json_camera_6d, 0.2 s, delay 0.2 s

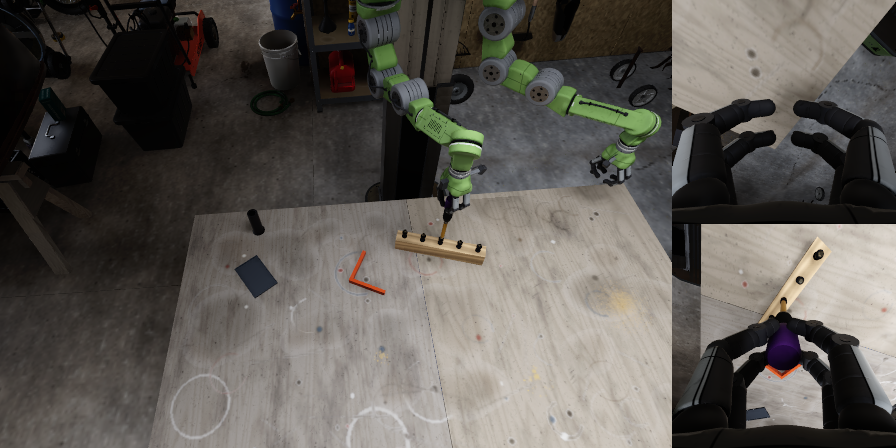R 353 -60 1255, 8 57 82, 38 74 -55, 7, tips 19 -12 145, 18 11 145, -18 11 146, -18 -13 146. L 960 -165 1461, 6 58 81, -55 -66 51, 16, tips 18 16 131, 18 -16 131, -18 -16 131, -18 16 131. Base. Camera 1286, -7 -58 -81
{"right": {"position": [0.353, -0.060, 1.255], "rotation": [0.920, -0.356, 0.161, 0.384, 0.743, -0.548], "gripper": 0.007, "thumb": [0.019, -0.012, 0.145], "index": [0.018, 0.011, 0.145], "middle": [-0.018, 0.011, 0.146], "ring": [-0.018, -0.013, 0.146]}, "left": {"position": [0.960, -0.165, 1.461], "rotation": [-0.834, 0.479, -0.274, -0.548, -0.661, 0.512], "gripper": 0.016, "thumb": [0.018, 0.016, 0.131], "index": [0.018, -0.016, 0.131], "middle": [-0.018, -0.016, 0.131], "ring": [-0.018, 0.016, 0.131]}, "base": [0.000, 0.000, 0.000]}

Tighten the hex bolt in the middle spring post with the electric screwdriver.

{"right": {"position": [0.353, -0.056, 1.263], "rotation": [0.921, -0.355, 0.161, 0.383, 0.743, -0.548], "gripper": 0.000, "thumb": [0.017, 0.002, 0.138], "index": [0.021, -0.012, 0.133], "middle": [-0.015, -0.011, 0.134], "ring": [-0.015, 0.011, 0.134]}, "left": {"position": [0.960, -0.165, 1.461], "rotation": [-0.833, 0.480, -0.274, -0.549, -0.660, 0.512], "gripper": 0.016, "thumb": [0.018, 0.015, 0.131], "index": [0.018, -0.016, 0.131], "middle": [-0.018, -0.016, 0.131], "ring": [-0.018, 0.015, 0.131]}, "base": [0.000, 0.000, 0.000]}
